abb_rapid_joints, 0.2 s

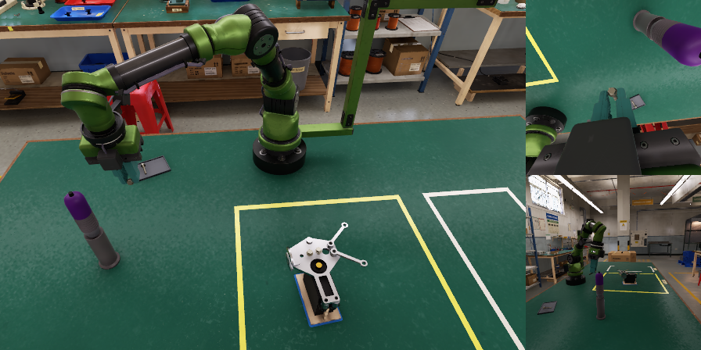R joints 21 35 -43 74 -19 103 -95, 283 -358 217, -20 0 -98, 3 -100 -1, 14. Camera 801 -128 683, -73 7 -68, 9 100 0
MoveAbsJ [21.3,34.8,-42.6,73.6,-19.1,103.2,-95.3], vmax, fine, tool0;
g_MoveTo 13.5;

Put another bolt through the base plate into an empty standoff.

MoveAbsJ [18.9,32.2,-38.4,73.8,-16.4,98.9,-105.0], vmax, fine, tool0;
g_MoveTo 0.0;
